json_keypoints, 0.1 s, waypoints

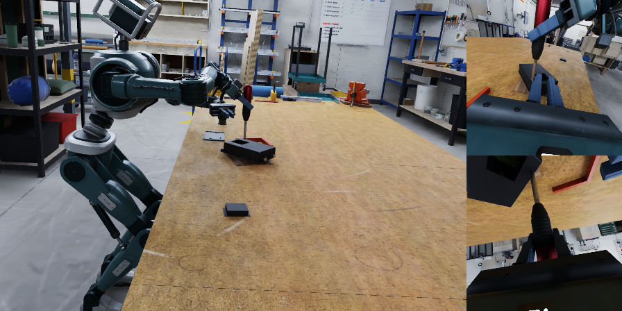R 537 -30 201, 77 13 -63, -17 99 0, 33. L 464 65 136, 34 -94 -5, -94 -34 -3, 12. Base. Camera 429 -1713 511, 3 95 -30, 100 -1 6
{"right": {"points": [444.5, -46.0, 275.6, 541.3, -56.4, 200.6, 532.2, -3.8, 200.6]}, "left": {"points": [422.7, 177.7, 142.3, 448.7, 59.7, 135.2, 478.5, 70.5, 136.2]}, "base": [0.0, 0.0, 0.000]}

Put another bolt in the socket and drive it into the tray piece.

{"right": {"points": [444.8, -46.4, 274.8, 539.4, -40.7, 200.6, 536.1, -21.0, 200.6]}, "left": {"points": [422.8, 177.9, 142.4, 448.8, 59.9, 135.3, 478.6, 70.6, 136.3]}}
